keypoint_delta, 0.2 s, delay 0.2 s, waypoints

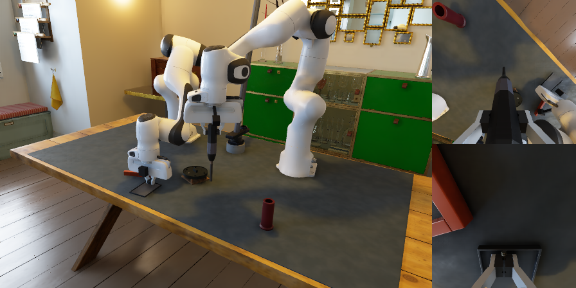R -262 616 1172, 0 100 0, 90 0 -44, 2. L -4 343 1039, -1 100 0, -99 -1 -12, 32. Camera 633, 1 35 94, 100 -3 0

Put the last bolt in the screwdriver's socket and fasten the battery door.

R496441508521501491512498492 L499499501533500503469499496
